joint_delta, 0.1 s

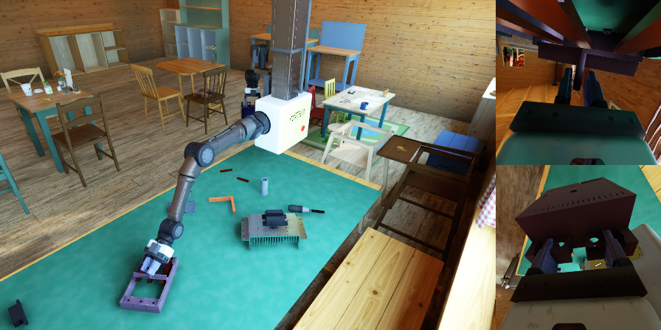R joints 117 36 -87 134 125 -80 -38, 288 -80 368, -12 12 -98, -71 -71 0, 71. L joints 26 98 -127 57 10 -22 5, -85 986 94, -22 86 -45, -97 -25 0, 21. Torso joints 288. Base. Camera -851 1312 1024, 55 -65 -53, -76 -65 0

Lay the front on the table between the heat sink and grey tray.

R501500501499501499500490 L500500500500500500500479 B500500500
